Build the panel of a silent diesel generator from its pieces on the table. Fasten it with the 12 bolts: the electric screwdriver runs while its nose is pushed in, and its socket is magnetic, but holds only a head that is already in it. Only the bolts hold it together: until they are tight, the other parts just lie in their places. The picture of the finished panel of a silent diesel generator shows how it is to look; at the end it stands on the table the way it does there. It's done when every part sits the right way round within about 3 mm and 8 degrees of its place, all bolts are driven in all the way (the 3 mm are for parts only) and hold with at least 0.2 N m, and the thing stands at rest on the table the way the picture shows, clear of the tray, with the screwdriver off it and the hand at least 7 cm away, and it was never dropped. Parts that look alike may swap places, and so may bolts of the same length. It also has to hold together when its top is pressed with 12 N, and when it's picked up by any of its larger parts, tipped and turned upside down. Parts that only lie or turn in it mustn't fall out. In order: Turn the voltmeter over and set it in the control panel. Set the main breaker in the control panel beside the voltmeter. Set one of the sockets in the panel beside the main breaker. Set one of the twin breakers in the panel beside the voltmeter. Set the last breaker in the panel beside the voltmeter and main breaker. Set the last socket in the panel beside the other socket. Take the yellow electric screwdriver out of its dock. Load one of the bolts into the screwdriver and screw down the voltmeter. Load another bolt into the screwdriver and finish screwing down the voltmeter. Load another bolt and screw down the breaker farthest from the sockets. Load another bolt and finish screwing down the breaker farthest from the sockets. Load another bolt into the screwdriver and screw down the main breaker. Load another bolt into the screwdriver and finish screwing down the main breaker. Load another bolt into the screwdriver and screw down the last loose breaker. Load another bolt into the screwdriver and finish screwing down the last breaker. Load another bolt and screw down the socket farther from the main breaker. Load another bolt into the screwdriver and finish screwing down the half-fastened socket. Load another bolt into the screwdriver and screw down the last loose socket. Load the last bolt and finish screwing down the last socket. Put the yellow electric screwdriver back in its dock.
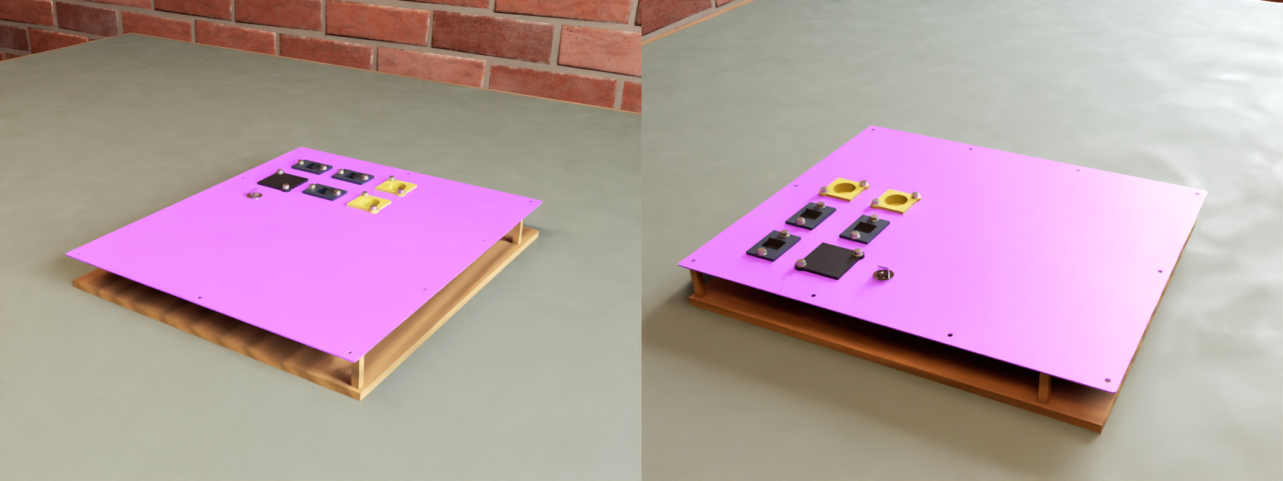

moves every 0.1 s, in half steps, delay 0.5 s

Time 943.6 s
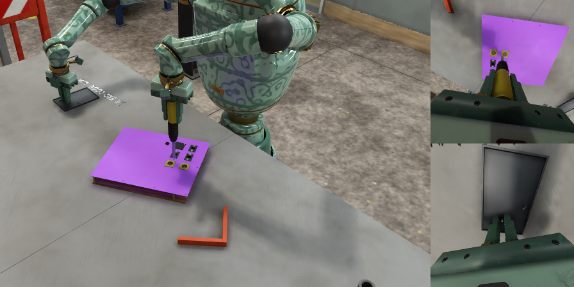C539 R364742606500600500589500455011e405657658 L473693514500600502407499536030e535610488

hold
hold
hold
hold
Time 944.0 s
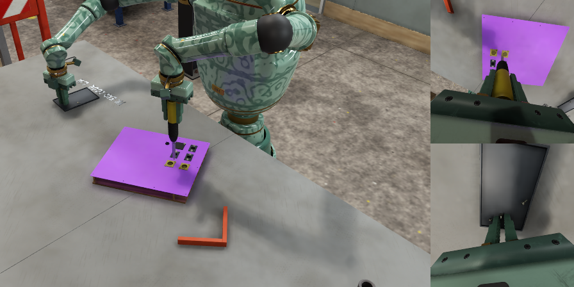C539 R363742604500600500589500455011e405657655 L473693514500600502407499536030e535610488

hold
hold
hold
hold
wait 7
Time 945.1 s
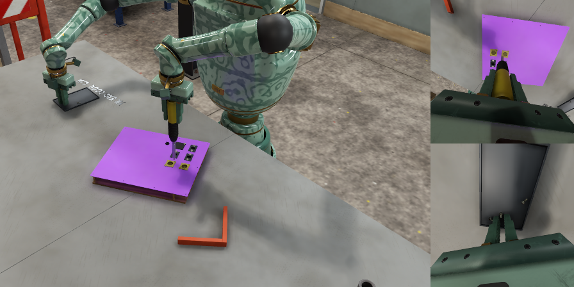C539 R362742603500600500589500455011e405657655 L473693514500600502407499536030e535610488

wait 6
R500502500500502500500
R500504500500508500500
R498504501500514500500
R498504501500516500500
R497504502500518500500
R497504502500518500500
R498504504501516502500
R498504504501514502500
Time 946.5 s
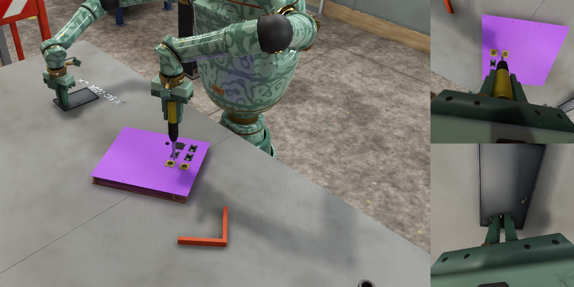C539 R362742603500600500588500452011e405658654 L473693514500600502407499536030e535610488

R499504505
hold
R498504504500502500500
R498504504500502500489
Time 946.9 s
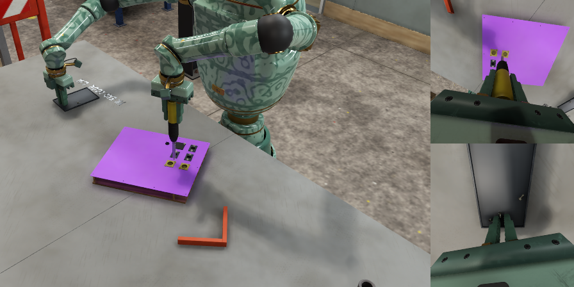C539 R362742603500600499582499442011e405658654 L473693514500600502407499536030e535610488

hold
hold
hold
hold
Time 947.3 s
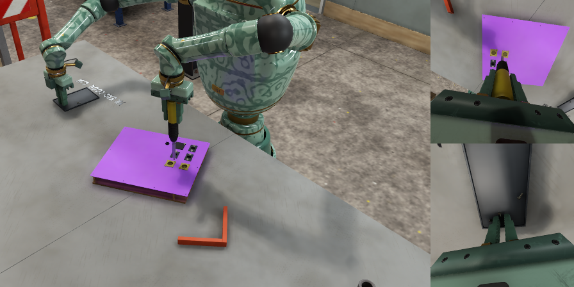C539 R362742603500600500578500437012e405658654 L473693514500600502407499536030e535610488

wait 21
L501500502
L502504503
L503508505
L502508503
L501508502
L501506502
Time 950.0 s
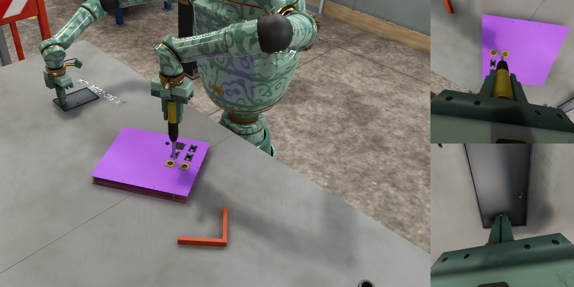C539 R362742604500600500577500437002e405658654 L473693514500600502407499536030e535610488

L503506501
L501506502
L500506500
L500504500
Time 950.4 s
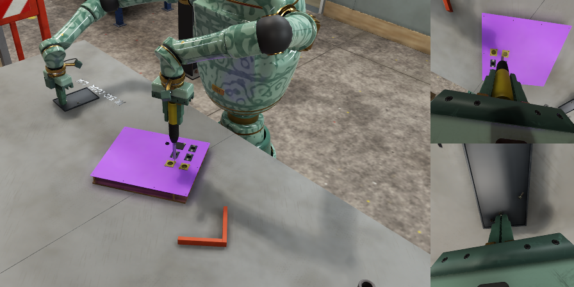C539 R362742604500600500577500437002e405658654 L473695515500600502407499536030e534611488

R500500500 L501498502
hold
hold
hold
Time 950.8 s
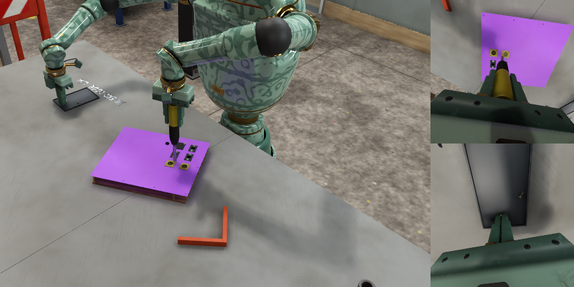C539 R362742604500600500577500437002e405658654 L473697515500600502407499536030e534612488

hold
hold
hold
hold
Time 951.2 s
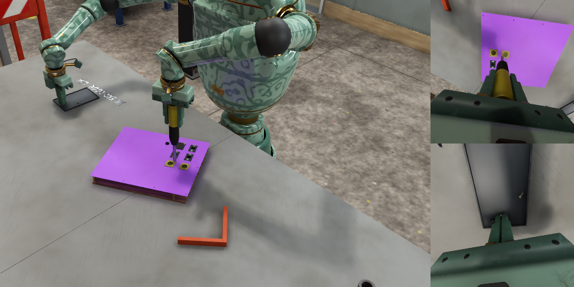C539 R362742603500600500577500437002e405658654 L473697515500600502407499536030e534612488

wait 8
L501504502
L501508502
L503510501
L502508499
L502508499
L501510502
L501510502
hold
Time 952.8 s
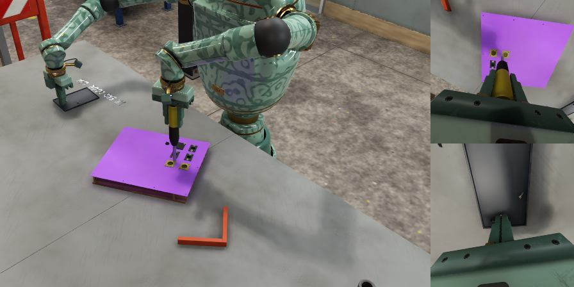C539 R362742604500600499577500437002e405658654 L473698515500600501407499536030e534612488

L502510499
hold
L503512501
hold
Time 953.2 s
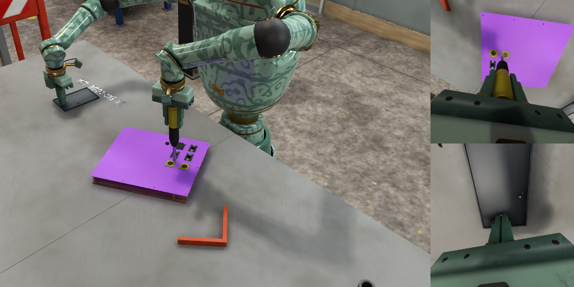C539 R362742604500600500577500437002e405658654 L473698515500600501407500536030e533613487

hold
hold
hold
hold
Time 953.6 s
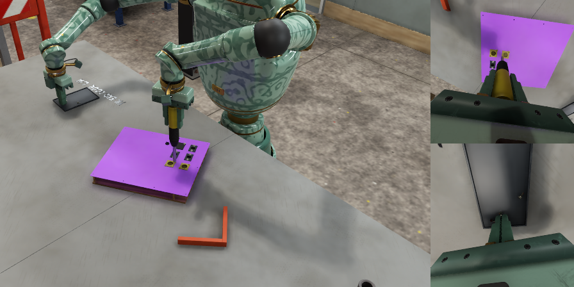C539 R362742604500600499577500437002e405658654 L473698515500600502407499536030e533613487

hold
L501512502
hold
hold
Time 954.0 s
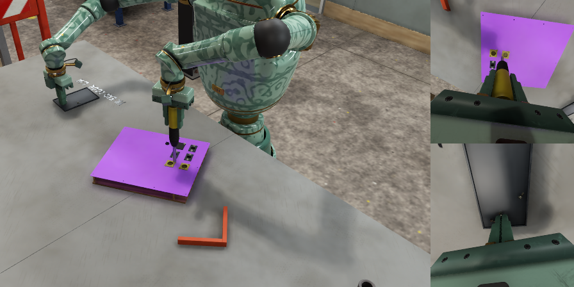C539 R362742604500600500577500437002e405658654 L473698515500600501407499536030e533613487

L502512499
hold
hold
hold
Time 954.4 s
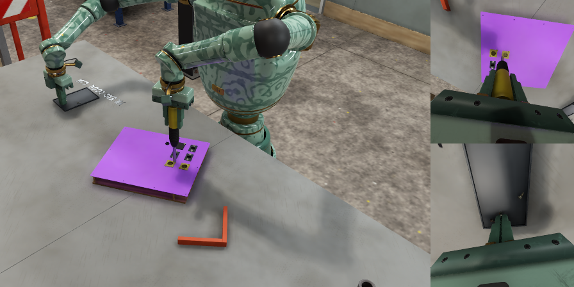C539 R362742604500600500577500437002e405658654 L473699515500600501407500536030e533613488

hold
hold
L503512501
hold
